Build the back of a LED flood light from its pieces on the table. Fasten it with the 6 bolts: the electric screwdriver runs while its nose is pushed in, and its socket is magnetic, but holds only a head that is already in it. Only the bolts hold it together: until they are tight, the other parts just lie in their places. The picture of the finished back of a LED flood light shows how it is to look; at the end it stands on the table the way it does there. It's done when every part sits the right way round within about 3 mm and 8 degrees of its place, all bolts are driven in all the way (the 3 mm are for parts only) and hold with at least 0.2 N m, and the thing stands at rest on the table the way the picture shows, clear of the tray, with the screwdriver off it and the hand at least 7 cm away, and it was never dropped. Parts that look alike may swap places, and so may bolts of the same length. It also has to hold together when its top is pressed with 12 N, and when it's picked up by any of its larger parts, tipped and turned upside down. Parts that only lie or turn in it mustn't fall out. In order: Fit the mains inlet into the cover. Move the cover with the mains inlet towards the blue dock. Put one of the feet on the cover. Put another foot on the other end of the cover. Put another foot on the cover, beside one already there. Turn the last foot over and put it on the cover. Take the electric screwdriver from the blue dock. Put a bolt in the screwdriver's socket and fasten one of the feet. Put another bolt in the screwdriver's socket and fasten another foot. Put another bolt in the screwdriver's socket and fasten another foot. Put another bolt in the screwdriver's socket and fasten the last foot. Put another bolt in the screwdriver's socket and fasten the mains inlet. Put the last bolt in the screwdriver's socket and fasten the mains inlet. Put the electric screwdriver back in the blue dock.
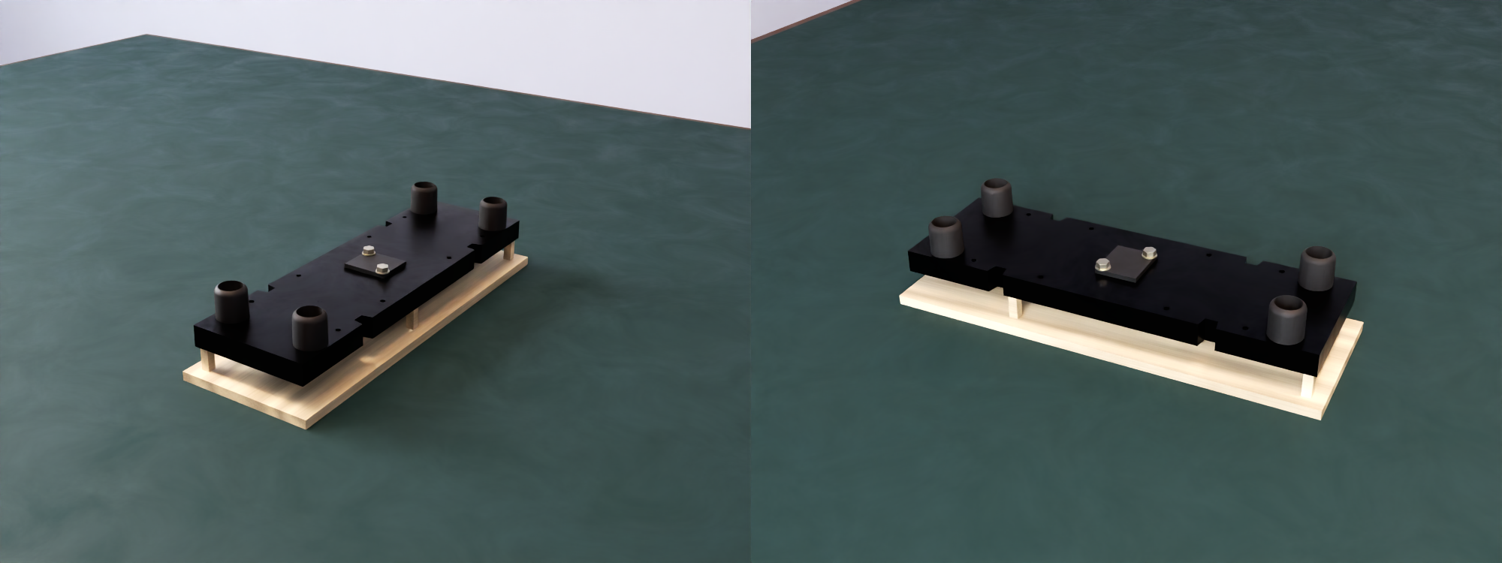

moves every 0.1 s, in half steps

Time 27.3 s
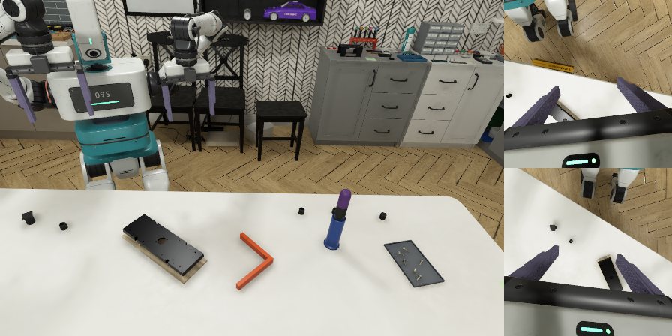C535 R376594437501600499593499537128e310563453 L455611478498600500593502537128e468556551

hold
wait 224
R496506498500500500497
R488516496500498500507e479496501
R475532492500498500490e460492504
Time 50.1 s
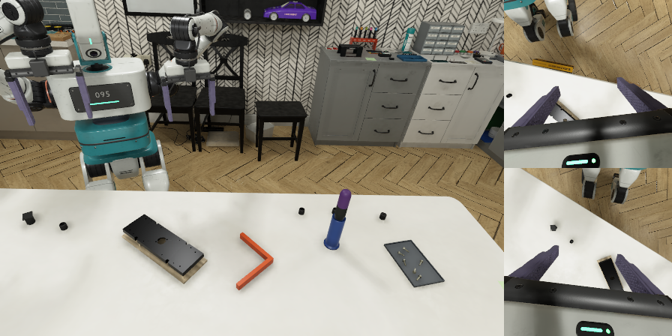C535 R374596436501600499593499538125e308563453 L455611478498600500593502537128e468556551

R460552486500496500500e440500499
R447568480500496500481
R442576477500494500500
R441580475500494500472e428540482
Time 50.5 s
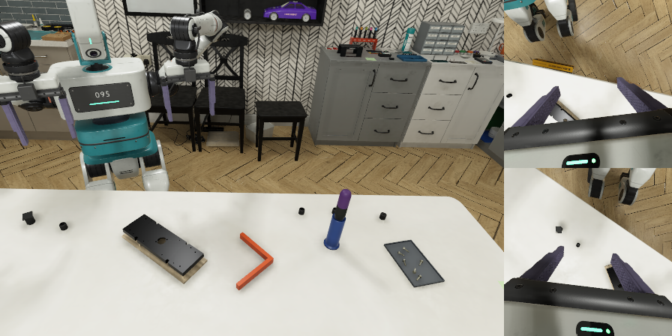C535 R362611432501600498591499541098e293566451 L455611478498600500593502537128e468556551

R443582476500494500500
R443582476502494501490
R443580476502494501500
R441578475500494500490e440542499
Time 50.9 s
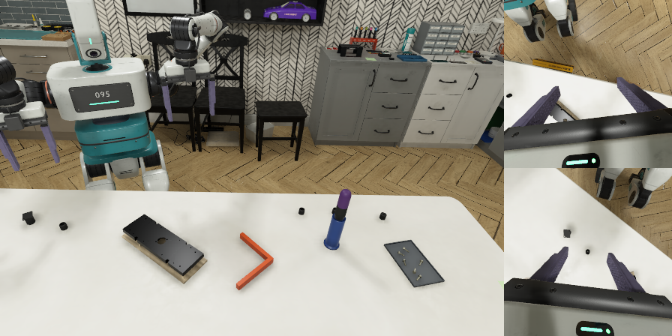C535 R350629427501600499589499545078e280576448 L455611478497600500593502537128e468556551

R441578475500494500500
R441578475500494500490
R443580476500494500500
R445582479500496500495
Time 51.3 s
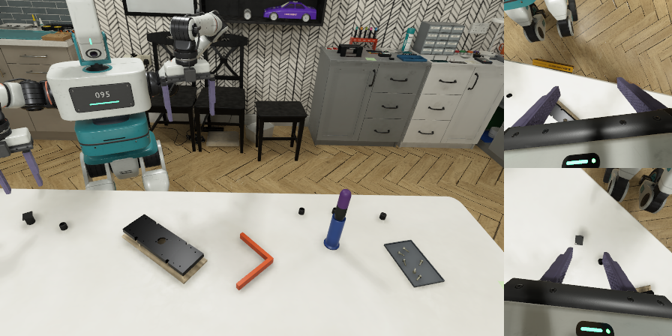C535 R337647421502600499587499549062e267587448 L455611478498600500593502537128e468557551

R456580485500496500500e462534508
R469568491
R486548497
R496528498
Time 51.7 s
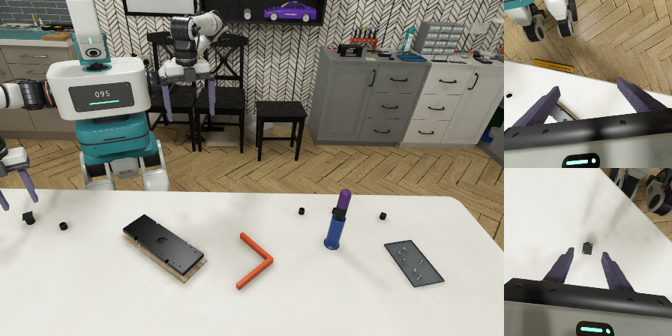C535 R332660420502600500586499551062e261593449 L455611478498600500593502537128e468556551

R500512500
hold
hold
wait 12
R500500500500500500489
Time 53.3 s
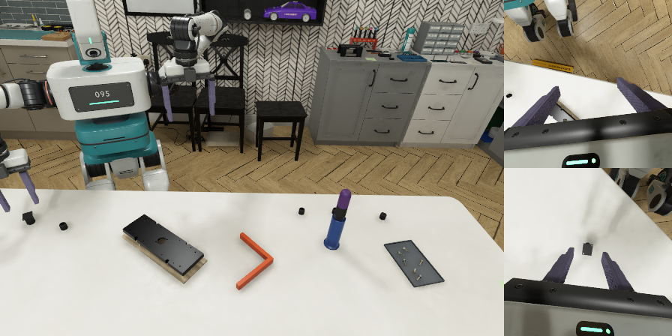C535 R332661420502600499586499551062e261594449 L455611478498600500593502537128e468556551

R499508497
R499520497499500502483
R501536498
R503546499
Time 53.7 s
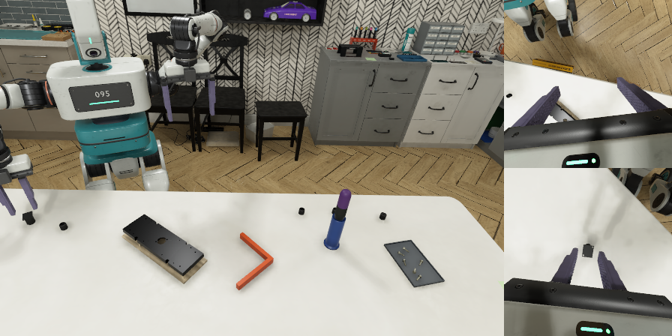C535 R332666419501600499586500551045e262595449 L455611478498600500593502537128e468556551

R500538500
R500526500
R500514500
hold
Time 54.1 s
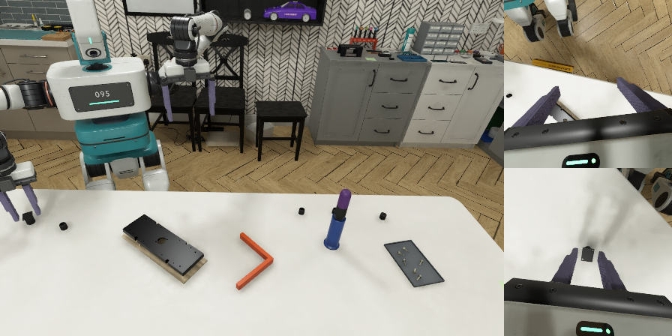C535 R332671419501600499586500551045e262597448 L455611478498600500593502537128e468556551

R500502500
R500500500500500500460
R500500500500500500460
R500500500500500500460
R500500500500500500461
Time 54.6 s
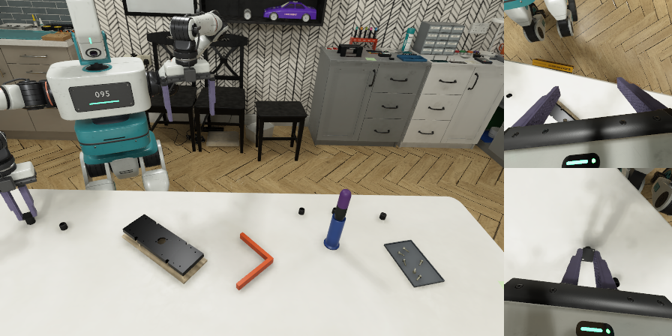C535 R332671419501600499586500551025e262597448 L455611478498600500593502537128e468556551

hold
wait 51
R500496500
R498484499
R500466500
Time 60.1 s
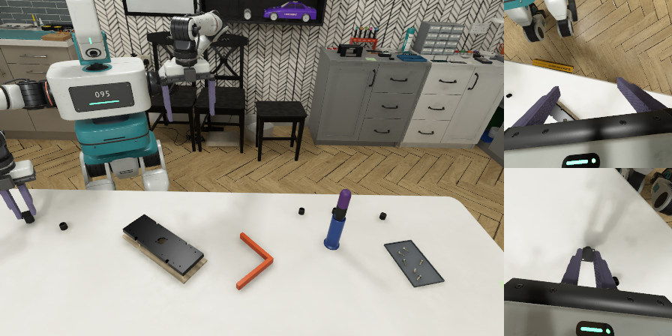C535 R332670419501600499586500551025e262597448 L455611478498600500593502537128e468556551

R500446500e498476508
R496430500500502500500
R486424502500510500500
R468428506500520500500
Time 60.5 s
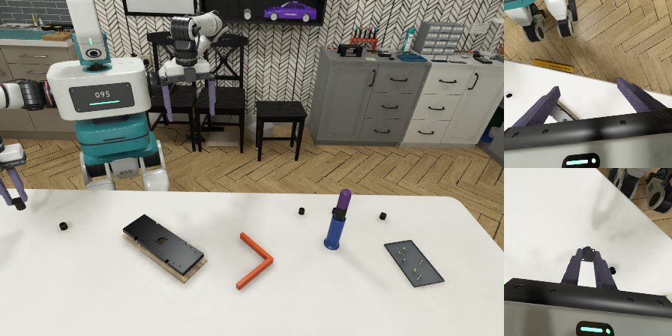C535 R330656419501600499588499548025e260592450 L455611478498600500593502537128e468556551

R444436510502532501500
R429440511502542501500
R426446510500546500500
R424448509499548502500
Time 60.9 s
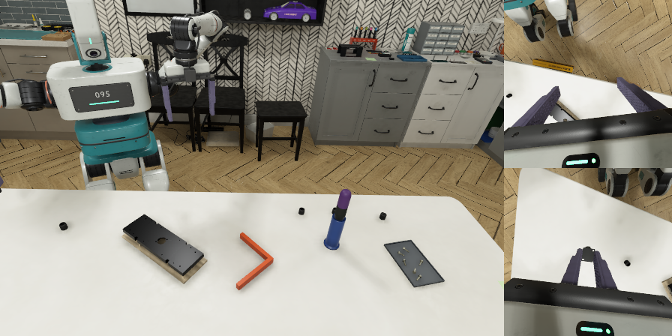C535 R316643421502600498598499521025e251593458 L455611478498600500593502537128e468556551

R424452509501548503500
R428456511502544501500e467506535
R437462509502538501500
R452468507502532501500
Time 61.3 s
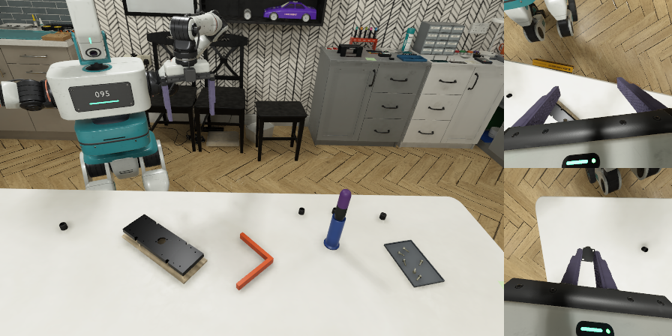C535 R299632424501600498599499485025e243595466 L455611478498600500593502537128e468556551

R467480503501522503500
R480488504499512502500
hold
hold
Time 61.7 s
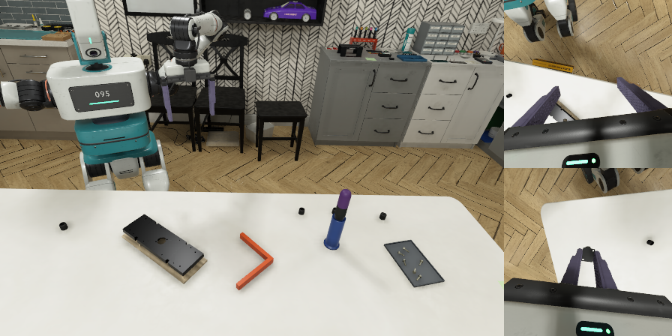C535 R295630424500600498597499477025e241596468 L455611478498600500593502537128e468556551

R500500500502500501500
hold
hold
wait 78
R500498500 L500498500
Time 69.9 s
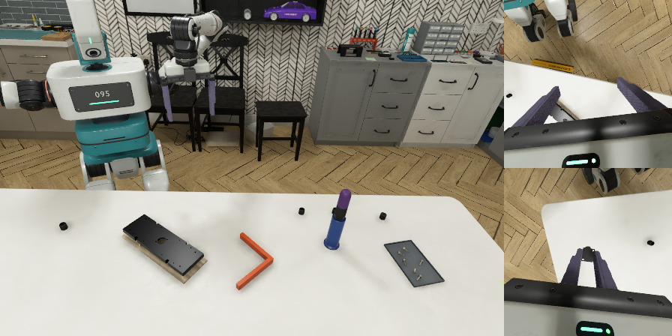C535 R295630424500600498597500477025e242596467 L455611478498600500593502537128e468556551

R500488500e499488502 L500488500
R500472500e499472502 L500472500e500474500
R500458500e499458502 L500458500e500458500
R500448500e499448502 L500448500e500446500
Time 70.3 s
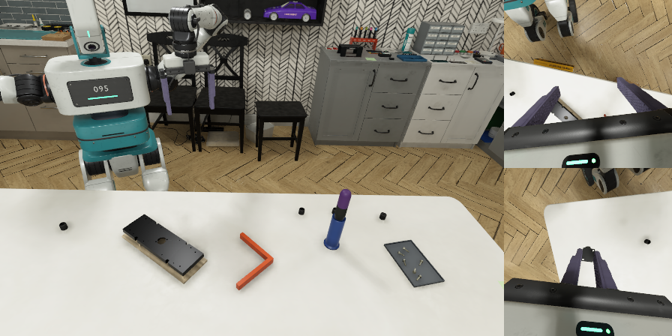C535 R295622424500600498597499477025e242590467 L455604478498600500593502537128e467551551

R501442498e499440502 L500442500e500440500
R500438500e498438499 L500438500e504434500
R500438500e496438498 L500438500e506430501
R500444500e495442497 L500444500e509430500
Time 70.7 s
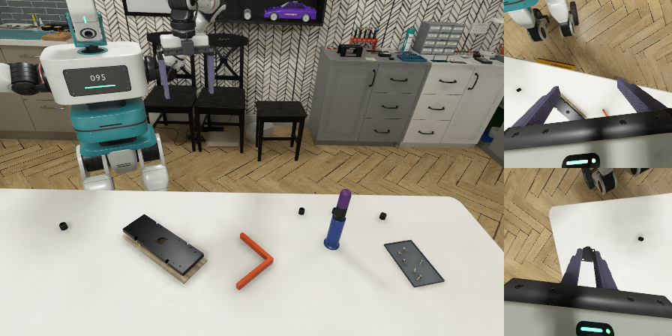C535 R295609424500600498597499477025e242577468 L455590478498600500593502537128e466539551

R500452500e495448497 L500452500e513436500
R500462500e493460496 L500464500e518446500
R500478500e493476496 L500478500e518460500
hold
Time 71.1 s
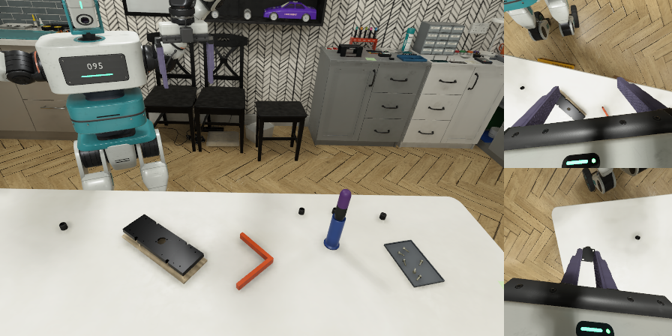C535 R295602424500600498597499477025e242568468 L455583478498600500593502537128e467530551

hold
hold
hold
hold
L500498500
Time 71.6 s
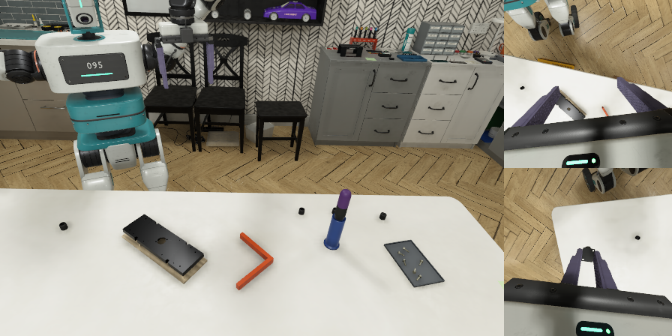C535 R295602424500600498597499477025e242568468 L455584478498600500593502537128e467530551

hold
hold
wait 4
R504498497 L501500503 B500500505
R512498495500498500500 L506500510500498500500 B500500514
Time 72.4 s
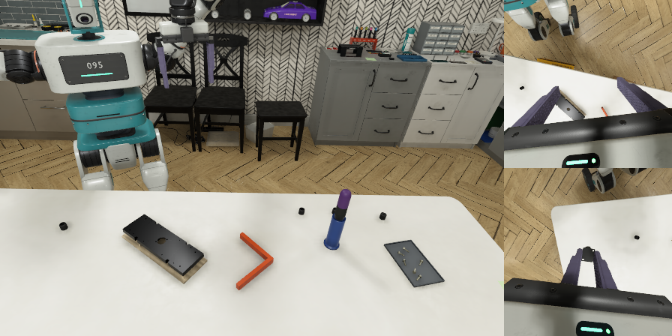C535 R297602423500600498598499478025e243568467 L456584480498600500592502538128e467530552

R522500491500494500500 L513500518500494500500 B500500523
R531500489500492500500 L518500525500492500500 B500500532
R535500487498492499500 L517500528500492500500 B500500540
R533498487498494499500 L513500529500492500500 B500500548
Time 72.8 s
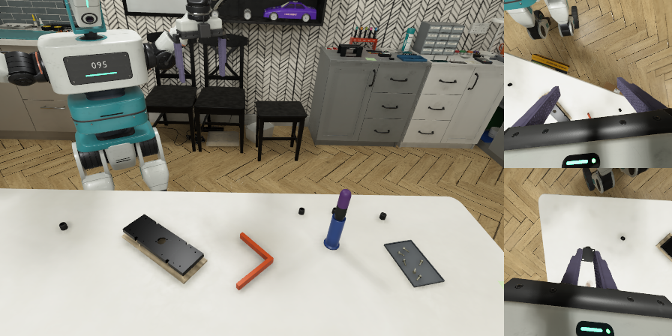C535 R317602416501600498600499494025e254565454 L465584496498600499585502553128e467531567

R532498490500494500500 L512500529500494500500 B500500555
R532500493500492500500 L511500527500494500500 B500500561
R529500494498494499500 L509500524500494500500 B500500567
R527500496498494499500 L506500524502494501500 B500500572
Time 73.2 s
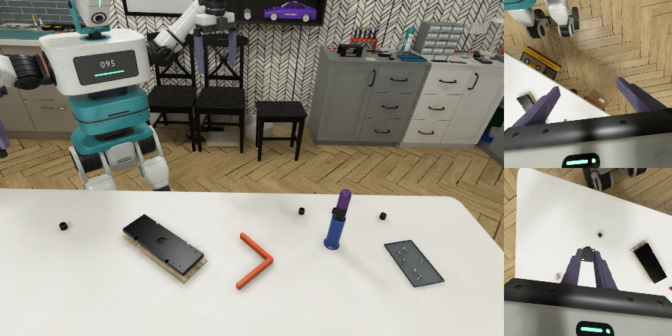C535 R345602411501600499599499514025e278562435 L473584521498600498572503569128e462533593

R523500499 L505498521500494500500 B500500576
R520500500500496500500 L503500517500496500500 B500500578
R515500503500496500500 L499500514 B500500580
R511500502 L498500511502498499500 B500500581
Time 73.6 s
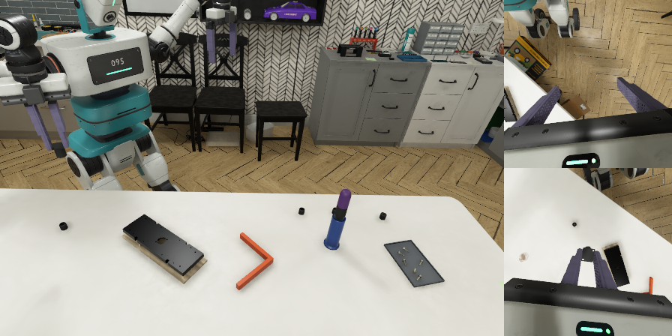C535 R386602414501600499590500543025e310560420 L475584557498600498549503587128e447535621

R506500501 L500500507 B500500581
B500500580
B500500578
R495500498 L502498495 B500500575
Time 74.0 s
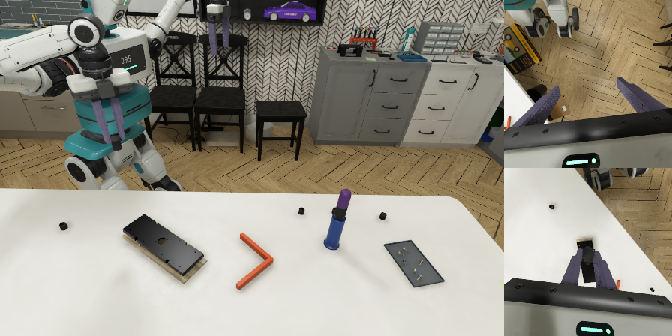C535 R417602426501600499577500564025e342560413 L469584586499600498526502597128e426535642

R490500495499502498500 L502498489501502502500 B500500570
R485498492499504498500 L504500484501504502500 B500500564
R483500488500504500500 L506500482500504500500 B500500558
R481500487500504500500 L509500482500504500500 B500500552
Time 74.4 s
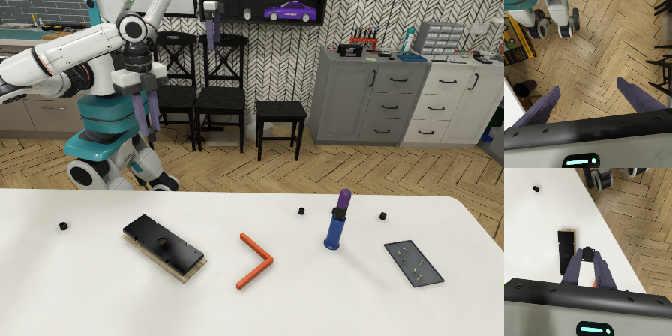C535 R434602436502600499567499575025e366562412 L462584603499600497511503599128e407534652

R478500485500506500500 L509500480500506500500 B500500545
R476500482500506500500 L512500477500506500500 B500500537
R474500480500506500500 L514500475500506500500 B500500528
R473500477500508500500 L517500473500508500500 B500500519
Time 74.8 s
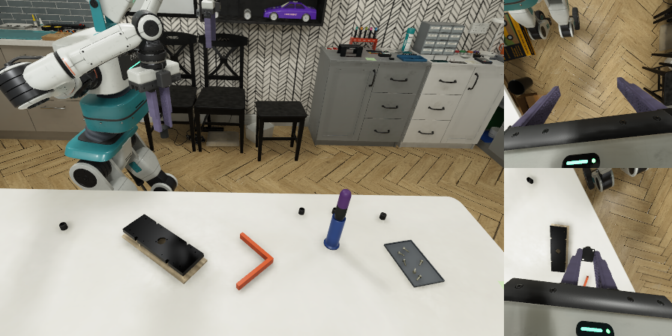C535 R441602442502600499561499579025e377564412 L457584610499600497504503600128e398532653

R471500477502508502500 L517498472500508498500 B500500510
R472500476502508502500 L516500470500508498500 B501500503
R474500480500508500500 L514500474500508500500 B505500500
R482500486 L512500482 B512500500
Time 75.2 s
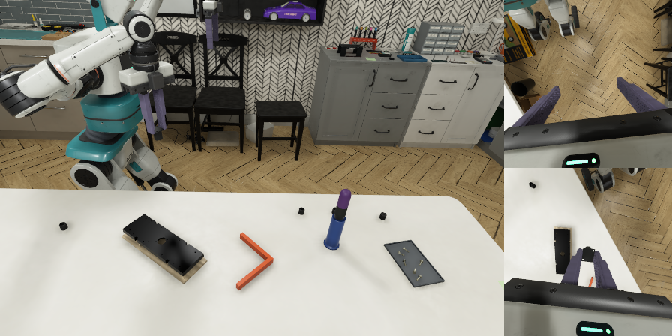C535 R438602438503600500565498576025e375568410 L461583605499600498509503600128e401530650

R492500492 L508500492500502500500 B519500500
L506502496 B525500500
R500502500500502502500 B530500500
R500502500 B535500500
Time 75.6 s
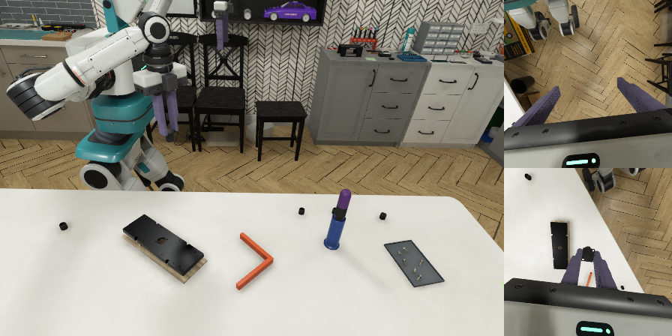C535 R448602437502600500565499576025e384569409 L473583603499600497509503600128e412529648

B541500500
B546500500
B551500500
B555500499
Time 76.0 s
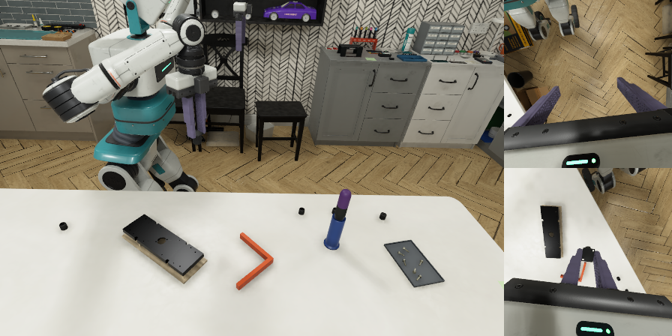C535 R469602435502600500566499576025e404569407 L494583602499600497509503600128e431530646

B559500499
B562500500
B565500500
B568500500
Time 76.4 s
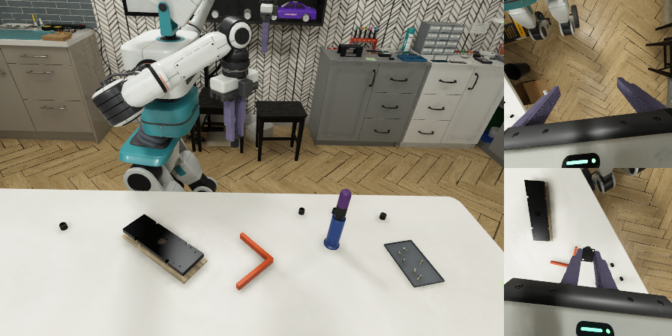C535 R497602432502600500566499575025e430569405 L522583599499600497509503600128e458530643

B570500499
B572500499
B573500500
B573500500
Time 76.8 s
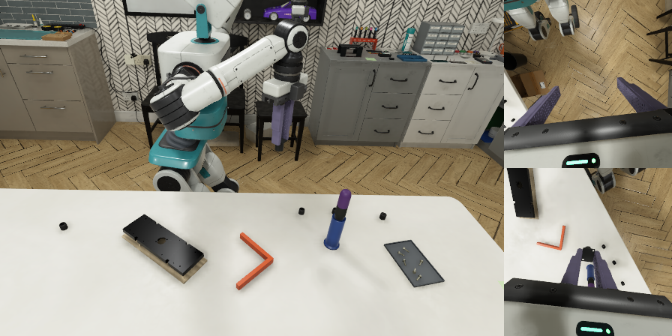C535 R524602429502600500566499575025e461569402 L549584596499600497509503600128e490530640

B573500500
B573500499
B572500499
B570500500
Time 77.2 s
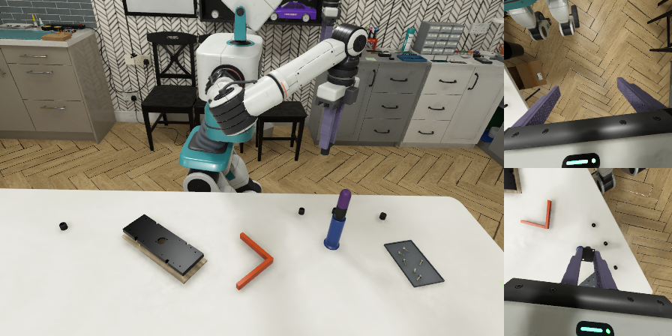C535 R560602426501600500566499575025e493569399 L585584592499600497509503600128e522530637

B567500500
B565500500
B562500499
B558500499
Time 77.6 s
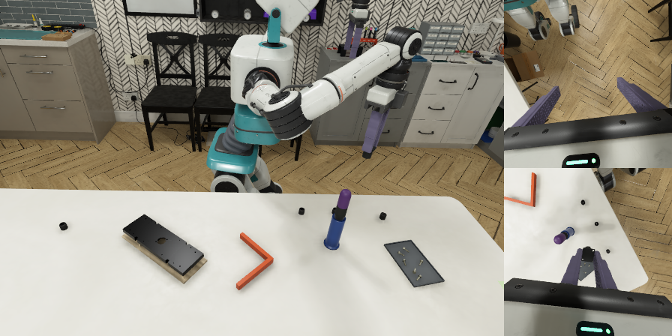C535 R587602423501600500566499575025e521569396 L613584590499600497510503600128e550530634

B554500500
B550500500
B546500500
B541500500
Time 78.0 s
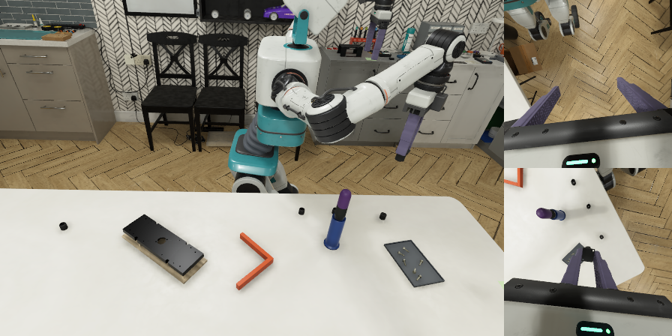C535 R606602421501600500566499575025e543569394 L632584588499600497510503600128e573530632

B535500500
B529500500
B523500500
B517500500
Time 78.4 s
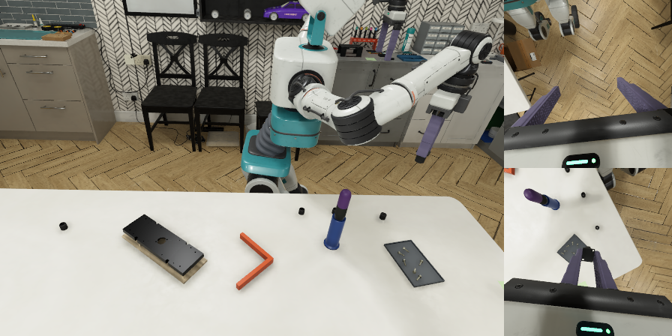C535 R621602420501600500566499575025e557569393 L646584586499600497510503600128e586530631

B511500499
hold
R496498498 L498500498 B501500497
R492498496 L500500494500502500500 B500500492
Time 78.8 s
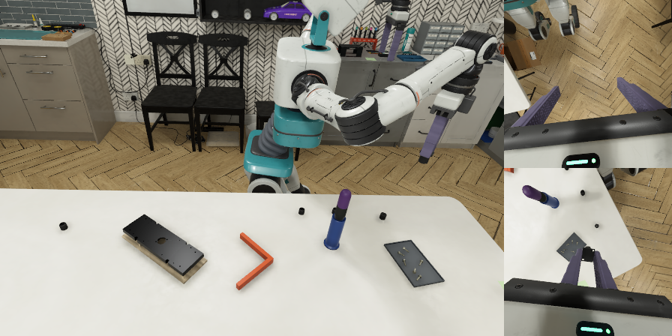C535 R621602419502600500567499575025e559569392 L649584585499600497510503599128e589529630

R488500490500502498500 L506500488500504500500 B500500484
R482502484500506500500 L511500480500506500500 B500500476
R475500483500508500500e474502497 L511498476500506500500 B501500469
R475500483500506500500e468496500 L510500473500506500500 B501500463
